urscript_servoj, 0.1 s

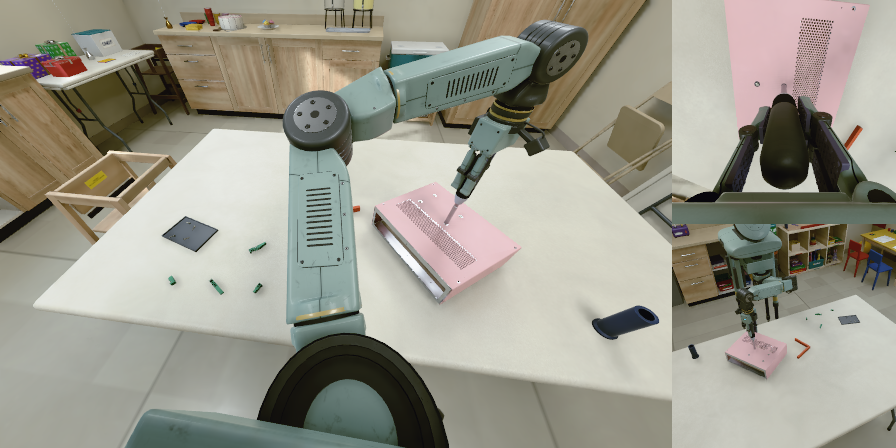R joints -19 112 79 87 69 102 68, 694 -242 246, 1 1 -100, -64 77 1, 32. Torso joints 609. Base. Camera 233 11 576, 65 9 -75, 13 -99 0
servoj([-0.3358, 1.9504, 1.3772, 1.5127, 1.2082, 1.7813, 1.1927])
rq_move(187)
set_torso([0.609])
set_base([0.000, 0.000, 0.0000])

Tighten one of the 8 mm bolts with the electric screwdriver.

servoj([-0.3335, 1.9486, 1.3763, 1.5103, 1.2041, 1.7818, 1.1913])
rq_move(255)
set_base([0.000, 0.000, -0.0001])
